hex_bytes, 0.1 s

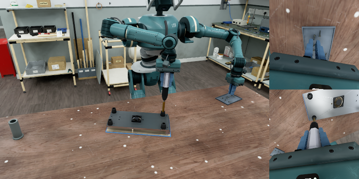R 158 429 877, -1 100 0, -100 -1 6, 29. L 642 622 1150, 1 100 0, 29 0 -96, 9. Base. Camera 656, 0 47 89, 100 -1 0

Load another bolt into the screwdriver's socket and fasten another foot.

800800800800800800FF8800800800800800800E9F800800800
